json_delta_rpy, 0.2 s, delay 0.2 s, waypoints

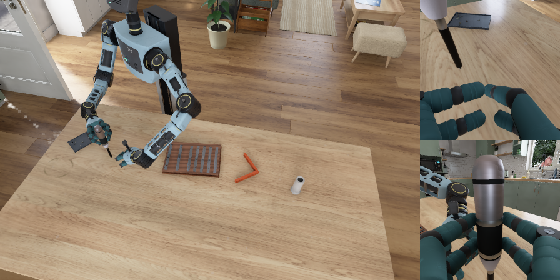R 482 262 204, 18 98 -1, 98 -18 0, 26, tips 18 -21 130, 19 21 131, -19 21 131, -19 -21 131. L 425 315 79, 7 -82 -58, -100 -8 0, 0, tips 1 -1 132, 19 -13 105, -19 -13 106, -19 13 106. Base. Camera 671 1196 1166, -44 -46 -77, -72 69 -1

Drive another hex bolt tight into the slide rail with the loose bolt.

{"right": {"position": {"x": 0.2, "y": -0.3, "z": 0.6}, "rotation": {"roll": -0.3, "pitch": -0.1, "yaw": 0.2}, "grip": 0.10, "thumb": {"thumb_x": -0.3, "thumb_y": 20.0, "thumb_z": -8.0}, "index": {"index_x": -1.0, "index_y": -31.2, "index_z": -16.0}, "middle": {"middle_x": -1.0, "middle_y": -33.1, "middle_z": -17.0}, "ring": {"ring_x": -1.0, "ring_y": 31.9, "ring_z": -15.9}}, "left": {"position": {"x": 0.6, "y": -0.4, "z": 0.4}, "rotation": {"roll": -0.2, "pitch": 0.0, "yaw": -0.5}, "thumb": {"thumb_x": -0.8, "thumb_y": -0.6, "thumb_z": -0.4}, "index": {"index_x": 0.0, "index_y": -0.1, "index_z": -0.1}, "middle": {"middle_x": 0.0, "middle_y": -0.2, "middle_z": 0.0}, "ring": {"ring_x": 0.0, "ring_y": 0.2, "ring_z": 0.0}}, "base": {"forward": -68.5, "left": 77.1, "turn_left": 0.0}}
